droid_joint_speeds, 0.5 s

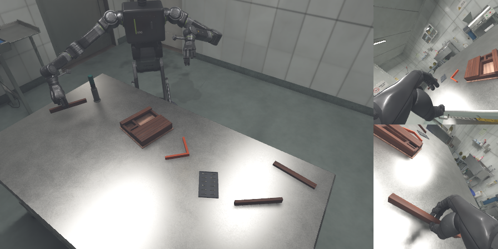R joints 43 55 -17 55 76 -67 -42, 535 -556 78, -1 1 -100, 95 32 -1, 9, tips 15 34 124, 25 57 126, 6 58 125, -10 43 56, -22 42 51. L joints 44 58 -33 129 33 -64 37, 511 225 275, 51 -2 -86, -82 29 -50, 44, tips 15 -17 124, 24 -76 125, 6 -77 125, -10 -40 66, -21 -39 60. Torso joints 278. Base. Camera 1888 -57 1059, -72 14 -68, 19 98 1

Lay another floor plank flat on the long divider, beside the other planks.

[0.10, -0.08, -0.16, 0.46, -0.21, -0.24, 0.83, 1.00, 0.000, 0.000, 0.000, 0.000, 0.000, 0.000, 0.000, 0.000, 0.000, 0.000, 0.000, 0.000, 0.000, 0.000, 0.000, -0.03, -0.62, -0.37, -0.06, -1.07, 0.10, -0.12, 0.54, 0.000, 0.000, 0.000, 0.000, 0.000, 0.000, 0.000, 0.000, 0.000, 0.000, 0.000, 0.000, 0.000, 0.000, 0.000, 0.000, 0.000, 0.000, 0.000]
